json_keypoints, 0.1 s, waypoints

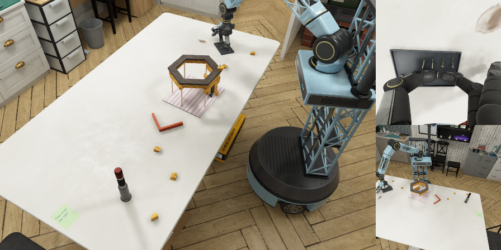R 571 -544 13, 3 -6 -100, 43 -90 6, 9, tips 0 -17 158, 30 121 160, 0 15 160, -30 125 157. Base. Camera 581 1306 1154, 9 -67 -73, -99 -13 0
{"arm": {"points": [568.4, -536.6, 133.1, 565.3, -530.5, 12.4, 577.6, -556.6, 14.2], "thumb": [0.0, -17.3, 157.8], "index": [30.3, 121.3, 160.0], "middle": [0.0, 15.0, 159.9], "ring": [-30.3, 124.6, 157.1]}, "base": [0.0, 0.0, 0.000]}

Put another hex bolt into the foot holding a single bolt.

{"arm": {"points": [568.4, -536.1, 129.6, 565.3, -530.2, 8.9, 577.7, -556.3, 10.8], "thumb": [0.0, -17.9, 158.0], "index": [30.3, 125.6, 155.8], "middle": [0.0, 14.4, 159.9], "ring": [-30.3, 124.6, 157.3]}}
